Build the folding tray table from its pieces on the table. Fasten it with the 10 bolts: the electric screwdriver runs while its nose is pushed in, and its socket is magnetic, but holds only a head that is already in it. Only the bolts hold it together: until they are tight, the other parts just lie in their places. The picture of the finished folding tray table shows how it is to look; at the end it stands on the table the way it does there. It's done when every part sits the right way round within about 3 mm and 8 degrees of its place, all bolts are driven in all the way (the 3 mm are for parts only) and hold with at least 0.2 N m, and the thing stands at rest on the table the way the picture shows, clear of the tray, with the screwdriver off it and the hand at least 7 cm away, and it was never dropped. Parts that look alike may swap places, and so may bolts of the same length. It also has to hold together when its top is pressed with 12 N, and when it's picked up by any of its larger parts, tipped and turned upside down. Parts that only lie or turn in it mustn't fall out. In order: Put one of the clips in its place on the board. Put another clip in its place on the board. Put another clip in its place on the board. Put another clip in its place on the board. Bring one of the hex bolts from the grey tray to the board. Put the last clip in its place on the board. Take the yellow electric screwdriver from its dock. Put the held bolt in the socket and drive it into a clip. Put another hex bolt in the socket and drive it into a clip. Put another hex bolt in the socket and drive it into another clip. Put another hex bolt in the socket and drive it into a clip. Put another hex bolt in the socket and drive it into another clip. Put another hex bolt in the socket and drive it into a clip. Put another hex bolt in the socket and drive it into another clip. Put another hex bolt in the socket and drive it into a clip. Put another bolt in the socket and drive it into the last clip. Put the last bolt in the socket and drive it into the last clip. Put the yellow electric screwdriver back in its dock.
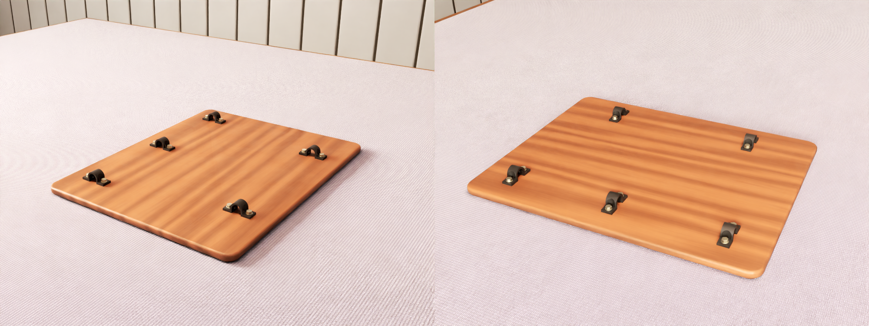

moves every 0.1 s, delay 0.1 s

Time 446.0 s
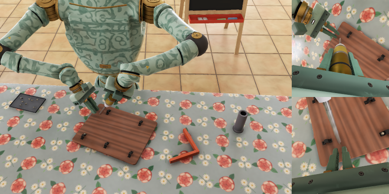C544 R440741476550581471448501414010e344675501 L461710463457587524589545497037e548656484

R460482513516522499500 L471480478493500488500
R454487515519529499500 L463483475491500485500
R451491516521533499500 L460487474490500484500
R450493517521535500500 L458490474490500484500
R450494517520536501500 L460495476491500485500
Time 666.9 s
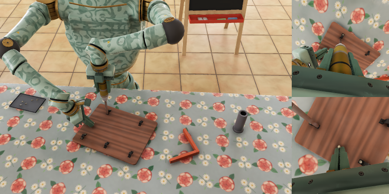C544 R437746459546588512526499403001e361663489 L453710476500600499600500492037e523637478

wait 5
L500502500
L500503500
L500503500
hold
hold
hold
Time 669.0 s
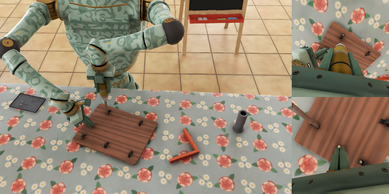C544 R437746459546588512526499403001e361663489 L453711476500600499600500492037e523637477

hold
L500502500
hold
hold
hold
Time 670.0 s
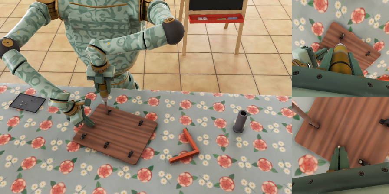C544 R437746459546588512526499403001e361663489 L453711476500600499600500492037e523637477

hold
hold
hold
hold
hold
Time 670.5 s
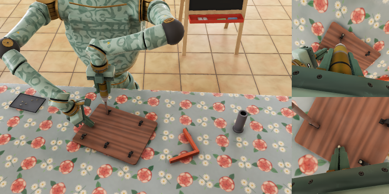C544 R437746459546588512526499403001e361663489 L453711476500600499600500492037e523637477

hold
hold
hold
hold
hold
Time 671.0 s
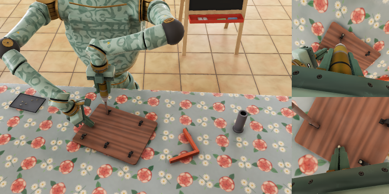C544 R437746459546588512526499403001e361663489 L453711476500600499600500492037e523637477

hold
hold
hold
hold
hold
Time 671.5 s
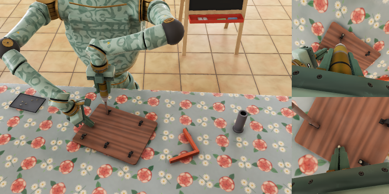C544 R437746459546588512526499403001e361663489 L453711476500600499600500492037e523637477

hold
hold
hold
hold
hold
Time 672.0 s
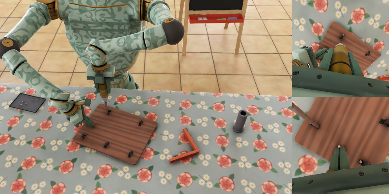C544 R437746459546588512526499403001e361663489 L453711476500600499600500492037e523637477

hold
hold
hold
hold
hold
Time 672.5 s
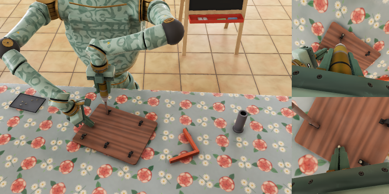C544 R437746459546588512526499403001e361663489 L453711476500600499600500492037e523637477

hold
hold
hold
hold
hold
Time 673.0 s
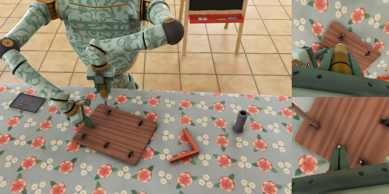C544 R437746459546588512526499403001e361663489 L453711476500600499600500492037e523637477

hold
hold
hold
hold
hold
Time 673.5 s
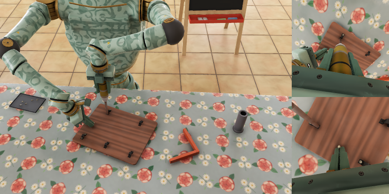C544 R437746459546588512526499403001e361663489 L453711476500600499600500492037e523637477

hold
hold
hold
hold
hold
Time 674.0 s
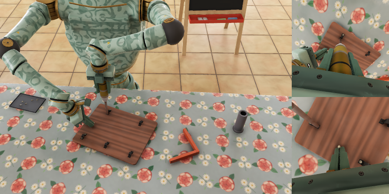C544 R437746459546588512526499403001e361663489 L453711476500600499600500492037e523637477

hold
hold
hold
hold
hold
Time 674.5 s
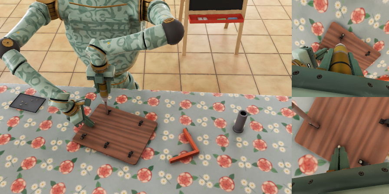C544 R437746459546588512526499403001e361663489 L453711476500600499600500492037e523637477

hold
hold
hold
hold
hold
